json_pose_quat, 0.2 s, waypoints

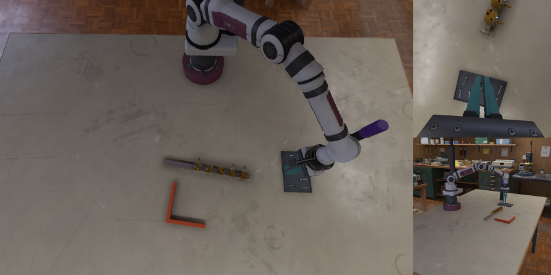R 441 294 57, 5 -16 -99, -99 -15 -3, 6. Camera 559 9 781, -30 1 -95, -1 100 1
{"arm": {"position": [0.441, 0.294, 0.057], "rotation": [0.045, 0.755, -0.651, 0.073], "gripper": 0.006}}

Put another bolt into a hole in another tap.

{"arm": {"position": [0.441, 0.252, 0.067], "rotation": [0.119, 0.749, -0.628, 0.177], "gripper": 0.000}}
